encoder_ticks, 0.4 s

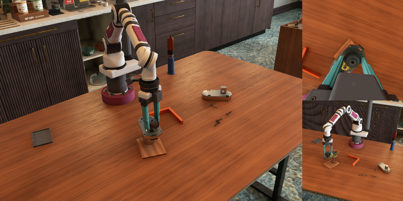R joints 17 45 71 -21 75 -52, 478 -142 142, 0 1 -100, 24 -97 -1, 49. Camera 1208 -676 737, -70 52 -49, 61 79 -5
2238,2559,2856,1809,2905,1457,49

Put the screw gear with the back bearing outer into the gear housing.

2243,2572,2845,1810,2904,1453,39
